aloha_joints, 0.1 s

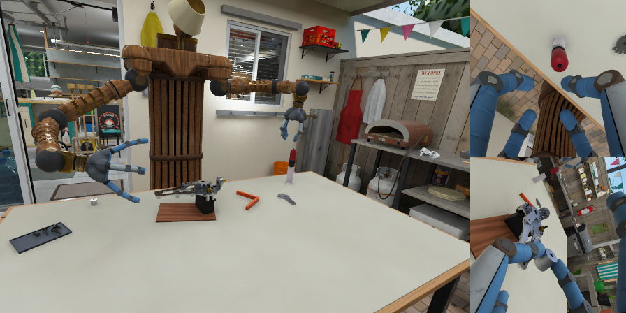R joints 73 63 -98 87 144 -72 -26, 627 -236 216, -3 98 -19, 93 10 35, 20, tips 0 -19 178, 115 0 177, 0 20 178, -116 0 177. L joints 104 94 -90 120 96 -96 -160, 386 611 295, -14 0 -99, 99 8 -14, 61, tips 0 40 179, 41 0 179, 0 -40 179, -41 0 179. Torso joints 339. Base. Camera 1549 -221 540, -89 36 -27, 36 93 7
[1.814, 1.635, -1.567, 2.091, 1.668, -1.673, -2.786, 0.31, 0.000, 0.040, 0.179, 0.041, 0.000, 0.179, 0.000, -0.040, 0.179, -0.041, 0.000, 0.179, 1.270, 1.097, -1.706, 1.526, 2.512, -1.263, -0.454, 0.10, 0.000, -0.019, 0.178, 0.115, 0.000, 0.177, 0.000, 0.020, 0.178, -0.116, 0.000, 0.177, 0.339, 0.000, 0.000, 0.000]

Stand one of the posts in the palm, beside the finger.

[1.812, 1.635, -1.567, 2.089, 1.668, -1.673, -2.787, 0.31, 0.000, 0.040, 0.179, 0.041, 0.000, 0.178, -0.001, -0.040, 0.178, -0.041, 0.000, 0.179, 1.319, 0.983, -1.728, 1.498, 2.517, -1.212, -0.321, 0.03, 0.000, -0.012, 0.174, 0.116, 0.000, 0.177, 0.000, 0.010, 0.173, -0.116, 0.000, 0.177, 0.339, 0.000, 0.000, 0.000]
